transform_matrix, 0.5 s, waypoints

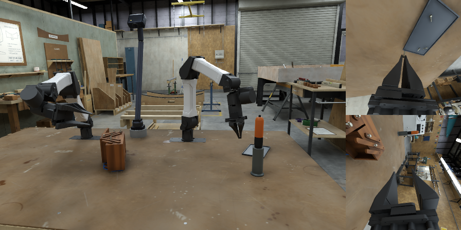R 500 -26 221, 3 97 -26, -13 26 96, 40. L 226 561 78, 20 13 -97, 17 97 16, 6. Camera 1331 450 419, -96 -17 -21, -17 99 -3
right matrix: -0.991 -0.127 0.029 0.500 -0.005 0.257 0.966 -0.026 -0.130 0.958 -0.255 0.221; gripper: 0.040
left matrix: -0.965 0.168 0.203 0.226 0.196 0.972 0.127 0.561 -0.176 0.162 -0.971 0.078; gripper: 0.006

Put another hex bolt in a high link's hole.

right matrix: -0.992 -0.127 0.029 0.500 -0.005 0.258 0.966 -0.026 -0.130 0.958 -0.257 0.221
left matrix: -0.715 0.304 0.630 0.308 0.415 0.909 0.033 0.397 -0.563 0.285 -0.776 0.119; gripper: 0.000
